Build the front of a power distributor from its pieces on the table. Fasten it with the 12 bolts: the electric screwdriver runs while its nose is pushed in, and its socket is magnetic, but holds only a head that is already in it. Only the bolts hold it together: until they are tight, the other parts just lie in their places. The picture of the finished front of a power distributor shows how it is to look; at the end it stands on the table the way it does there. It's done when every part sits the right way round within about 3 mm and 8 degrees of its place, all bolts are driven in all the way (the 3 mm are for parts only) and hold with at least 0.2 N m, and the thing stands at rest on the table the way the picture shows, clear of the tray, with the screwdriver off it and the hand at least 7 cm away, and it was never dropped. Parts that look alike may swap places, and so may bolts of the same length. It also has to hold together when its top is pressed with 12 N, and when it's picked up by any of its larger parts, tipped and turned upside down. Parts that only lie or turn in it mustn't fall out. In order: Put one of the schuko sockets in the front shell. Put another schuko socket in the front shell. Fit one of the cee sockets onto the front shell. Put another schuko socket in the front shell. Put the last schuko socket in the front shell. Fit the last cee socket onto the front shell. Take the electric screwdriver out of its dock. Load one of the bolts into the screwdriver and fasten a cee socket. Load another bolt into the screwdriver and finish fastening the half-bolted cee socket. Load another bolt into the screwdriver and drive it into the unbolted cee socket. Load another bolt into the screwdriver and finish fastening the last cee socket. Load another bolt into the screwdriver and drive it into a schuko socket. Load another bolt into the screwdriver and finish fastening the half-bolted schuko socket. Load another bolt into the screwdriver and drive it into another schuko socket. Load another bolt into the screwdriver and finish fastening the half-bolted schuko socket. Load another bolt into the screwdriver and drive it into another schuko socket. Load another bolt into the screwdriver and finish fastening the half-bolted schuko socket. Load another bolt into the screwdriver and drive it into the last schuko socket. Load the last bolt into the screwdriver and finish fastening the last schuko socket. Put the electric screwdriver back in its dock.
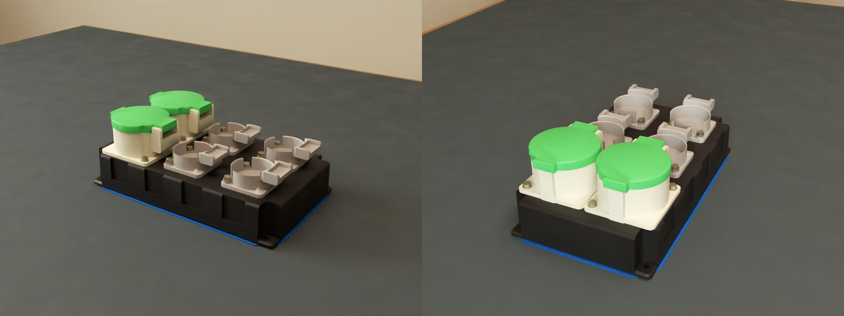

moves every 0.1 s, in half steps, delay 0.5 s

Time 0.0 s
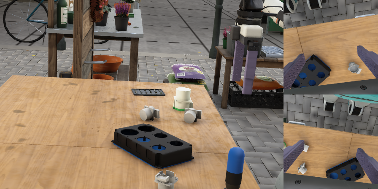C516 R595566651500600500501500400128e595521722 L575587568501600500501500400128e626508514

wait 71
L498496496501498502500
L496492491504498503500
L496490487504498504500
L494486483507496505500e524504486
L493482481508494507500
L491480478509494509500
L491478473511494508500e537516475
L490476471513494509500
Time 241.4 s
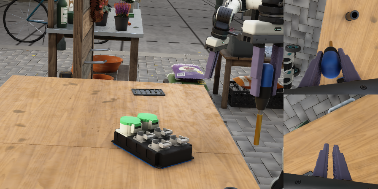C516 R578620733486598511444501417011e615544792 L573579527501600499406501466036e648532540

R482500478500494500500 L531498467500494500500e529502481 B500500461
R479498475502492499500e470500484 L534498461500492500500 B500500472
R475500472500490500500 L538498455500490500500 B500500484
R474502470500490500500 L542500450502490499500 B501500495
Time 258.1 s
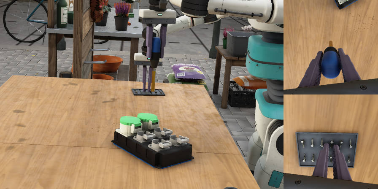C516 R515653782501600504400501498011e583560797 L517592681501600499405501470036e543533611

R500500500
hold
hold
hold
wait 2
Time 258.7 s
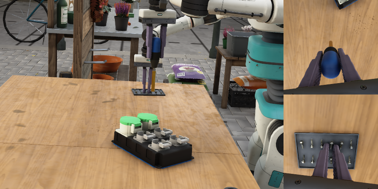C516 R515654783501600504400501498011e583561797 L517592681501600499405501470036e543533611

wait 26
R500496500
R500490500
R500478496496500502500
R500468487494502501500
R502464468487502502500
R504466445479502502500e511488513
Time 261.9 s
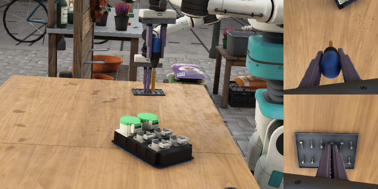C516 R515654783501600504400501498003e583561797 L517592681501600499405501470036e543533611

R505470428470502503500
R503474416464504504500
R505480411463504503500
R505482411463504503500
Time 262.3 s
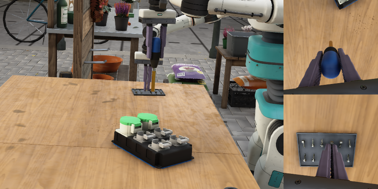C516 R515650781500600501400500498003e584559798 L517592681501600499405501470036e543533611

R505486411462502503500
R505488411462502503500e511520499
R505490411463504503500
R505490411463504503500
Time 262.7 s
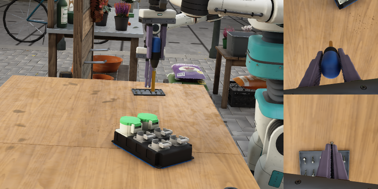C516 R516644766497598481400497501003e587558801 L517592681501600499405501470036e543533611

R503490411462502503500
R504490413463502503500
R505492415463504503500
R504494413463504503500e507540479
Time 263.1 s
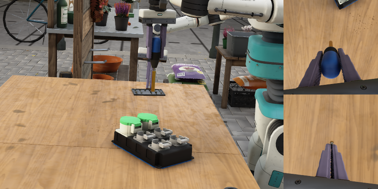C516 R517640747495589455400496504003e590562801 L517592681501600499405501470036e543533611

R505496415462502501500
R505498415462502501500
R505502415463502503500
R505504415463502503500
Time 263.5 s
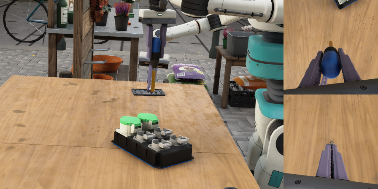C516 R518638728492574433400496507003e591570799 L517592681501600499405501470036e543533611

R506506417465502502500 L501502502
R505508420467502501500 L501512502
R501508426473502500500 L500522500
R498506434482502500500 L500530500
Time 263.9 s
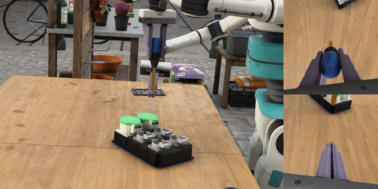C516 R518637709490552415401497510003e592580792 L517592681501600499405501470036e543533611

R497504448489500501500 L500528500
R498502465e489502478 L500520500501498502500
R500500482 L502510499
R499500494 L503502501500500500500
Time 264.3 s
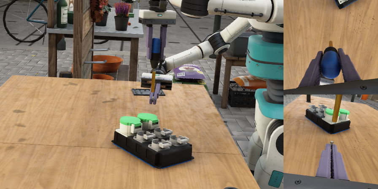C516 R519639691489528405401499512003e593592779 L517593681501600499405501470036e543533612

hold
L500498500
hold
L500498500
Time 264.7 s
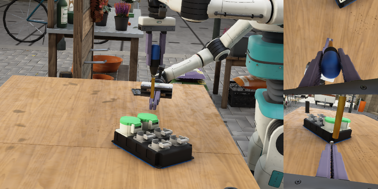C516 R519640679488518402401500512003e591596769 L517599681501600499405500469036e543537611

hold
hold
hold
hold
hold
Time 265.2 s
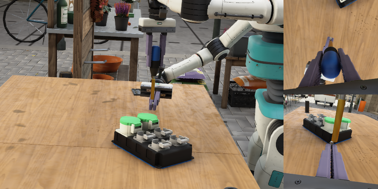C516 R519640678488519402401500512003e591596769 L518600681501600499405500469036e543537611

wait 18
L501498497500504500500
L503502487500516500500
L505506479500526500500e504498480
L504508485500530500500
L500506496500532500500
L500506500497534499500
L500504500498524501500
R500498500 L500502500500482500500
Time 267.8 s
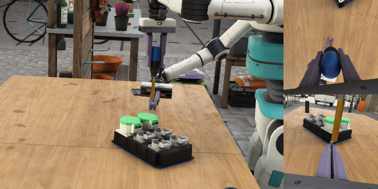C516 R519640678488518402401500512003e591596769 L518600680500600499403500474036e543537610

L498502501500438500500
L500500500500420500500e500496500
L500500500500416500500
L501500497500416500500
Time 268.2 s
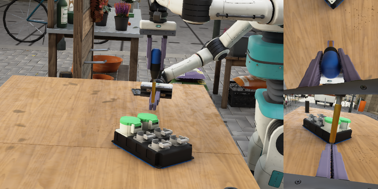C516 R519640678488519402401500512003e591596769 L518602679500600499400500498036e544538608

L502498499500418500500
L503498501500418500500
L501498502500432500500e500496500
L500498500500494500500
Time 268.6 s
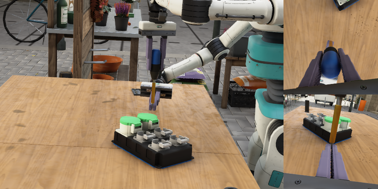C516 R519640678488519403401500512003e591596769 L518603679501600499406500465036e544538609

L498498501500554500500
L499498498500578500500
L502498499500582500500
L502498499500584500500e499494498
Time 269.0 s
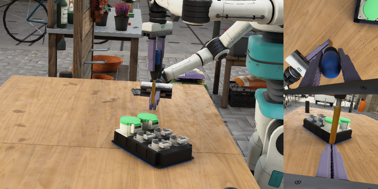C516 R519639678489519402401500512002e591596769 L518603678501600499445500417036e544539608

L501498502500584500500
L499498503500582500500
L499498503500582500500
L500498500500584500500e499496498
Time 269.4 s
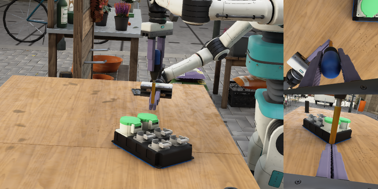C516 R519639678488519402401500512003e591596769 L518603678501600499427500431036e544538608

L499498498500568500500
L499498498500506500500
L499500498500448500500
L500502500500430500500
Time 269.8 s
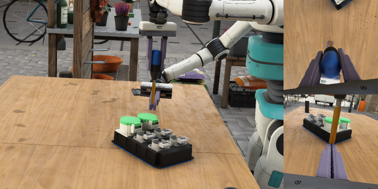C516 R519639678488519402401500512002e591596769 L518603679500600499401500487036e544538608

L500502500500432500500e500498500
L502502499500434500500
L502502499498442501500
L500502500500466500500
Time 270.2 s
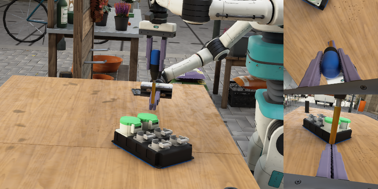C516 R519639678488519402401500512002e591596769 L518603679500600499403500525036e544538608

L500502500500488500500
hold
hold
hold
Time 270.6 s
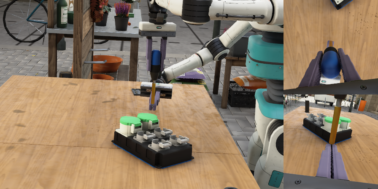C516 R519640678489519402401500512002e591596769 L518603678501600499403501474036e544538608

hold
hold
hold
hold
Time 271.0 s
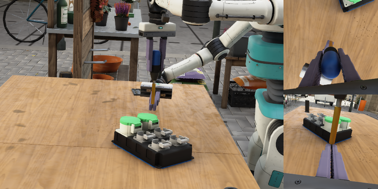C516 R519640678488519403401500512003e591596769 L518604678501600499409501459036e544538608

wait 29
R502498499498500501515
R502498499498500501508
hold
R501500502
R501502506 L500494500
R501502511502502499500 L499488498
R502502521506502499500 L499480489498502501500
R502500539511500499500 L498468474494504501500
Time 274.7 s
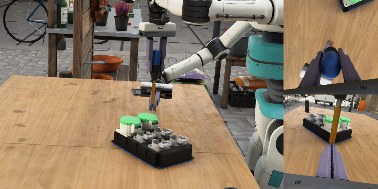C516 R519639678488519402401500512008e591596769 L518604678501600499409501459036e544538608

R498494555516498501500 L494462456489504501500
R493492568525498501500 L492460435485506501500
R491492576531498500500 L491466419483508502500e511472463
R492492578533498499500 L491474413483510502500
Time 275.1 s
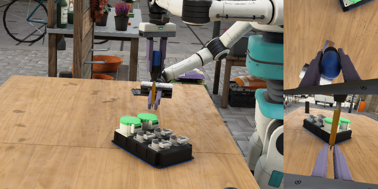C516 R519639679488519402401500512011e591596770 L518603678501600499409501459036e544539608

R492494578533498499500 L491488419484508499500
R492498578533498499500 L493506436487506500500
R493500580533498499500e490444538 L495524458489504501500
R493502581535498498500 L498538479
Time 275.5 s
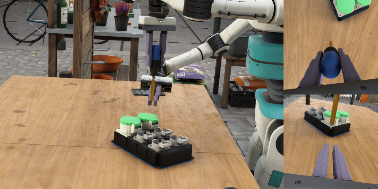C516 R518638690488531406401498512011e592591780 L517596669500600492407497463036e545534604

R492504582535498498500 L499544494
R492506582532496497500 L499540498
R493506581532496497500 L501532502
R494508583535496498500 L500518500e498502501
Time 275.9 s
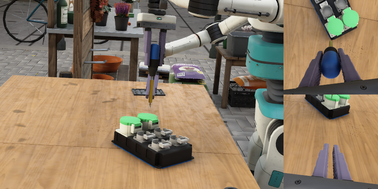C516 R516637707489553416401496510011e591580791 L515594652498598481405492469036e547532596

R492510582535496498500 L500508500
R490510583535498498500
R492512584534498497500
R493512586534496497500e484472499
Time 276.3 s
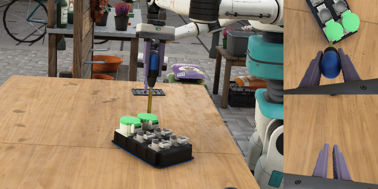C516 R515638725491573432400495507011e589570797 L515603649498598478405492470036e548536595

R492514584534496497500
R492516582534496497500
R493518580532496497500
R493518575530496498500
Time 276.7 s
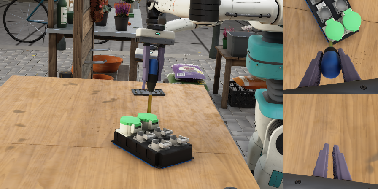C516 R513640743494588453400495504011e587563799 L515606649498598478405491470036e548536595

R493520568528496497500
R495518558525498497500
R496514546521498498500
R496510533513498500500
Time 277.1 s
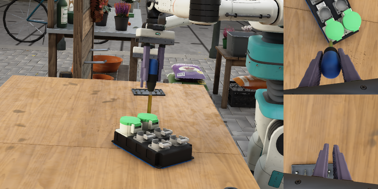C516 R511643762497597476400497500011e583558798 L515606649498598478405492470036e548537595

R498506519506500499500
R499502507504500500500e496492496
R500500500
R500500500500500500500
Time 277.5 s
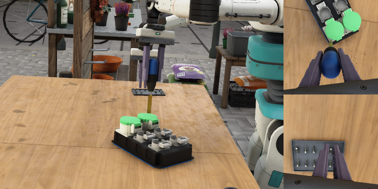C516 R510647777500600496400500497011e581558795 L515606649498598478405491470036e548537595

hold
hold
hold
hold
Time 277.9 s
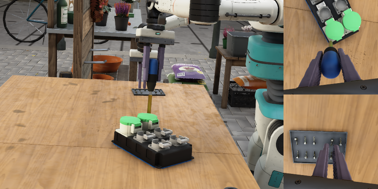C516 R510649782500600503400501496011e579557794 L515606649498598478405492470036e548537595

hold
hold
hold
hold
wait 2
